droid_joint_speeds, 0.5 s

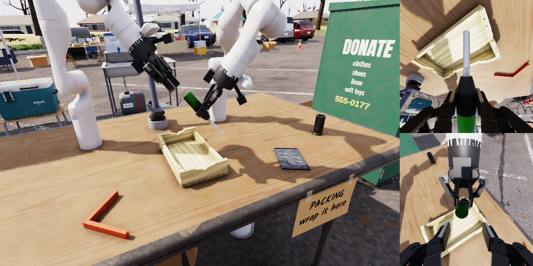R joints 34 2 7 116 -37 33 57, 418 -27 314, 31 53 -79, 86 -51 0, 58. L joints 14 35 0 85 -35 77 -57, 459 58 229, -33 -49 -81, 84 -55 0, 33. Camera 1073 -218 460, -83 35 -43, 41 91 -4

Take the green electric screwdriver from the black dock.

[0.00, 0.00, 0.00, 0.00, 0.00, 0.00, 0.00, 0.32, 0.00, 0.01, -0.01, 0.02, -0.07, -0.04, -0.04, 0.73]
